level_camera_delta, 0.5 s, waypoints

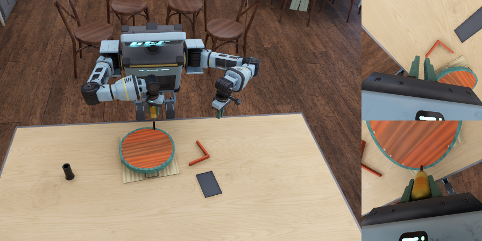R -119 1280 1312, 1 100 0, -98 1 20, 34. L 241 1239 1259, 0 100 0, -64 0 -77, 13. Base. Camera 1495, 2 71 70, 100 -3 0

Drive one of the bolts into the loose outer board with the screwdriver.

R500507500500500500487 L500500499
